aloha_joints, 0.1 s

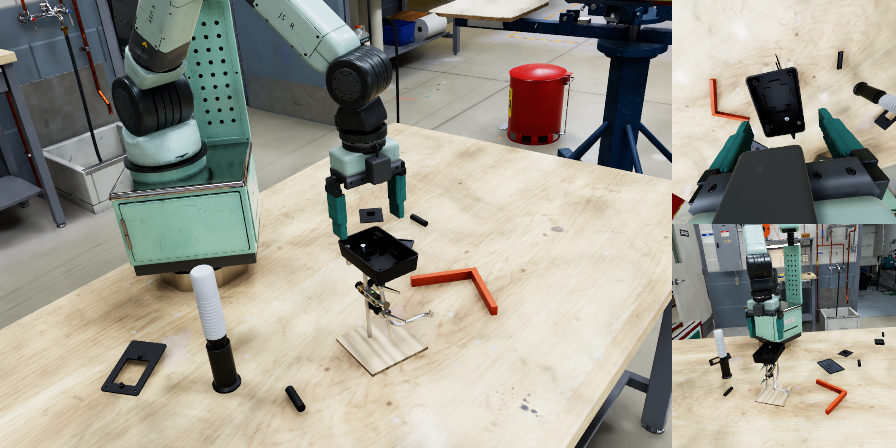R joints -39 33 14 101 -10 48 30, 322 336 254, 0 0 -100, 45 -89 0, 94. Camera 1174 269 727, -87 2 -49, 7 99 -9
[-0.673, 0.568, 0.240, 1.763, -0.173, 0.835, 0.529, 1.00]

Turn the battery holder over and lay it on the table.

[-0.692, 0.612, 0.236, 1.752, -0.188, 0.803, 0.536, 1.00]
